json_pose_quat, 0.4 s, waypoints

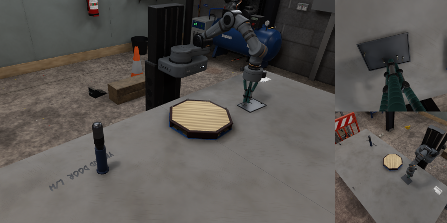R 527 97 22, 0 0 -100, 41 -91 0, 8. Base. Camera 1182 -1118 715, -63 58 -52, 66 75 4
{"arm": {"position": [0.527, 0.097, 0.022], "rotation": [0.002, -0.978, -0.210, 0.001], "gripper": 0.008}, "base": [0.000, 0.000, 0.000]}

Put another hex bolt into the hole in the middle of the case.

{"arm": {"position": [0.525, 0.097, 0.024], "rotation": [0.002, -0.977, -0.211, 0.002], "gripper": 0.009}}
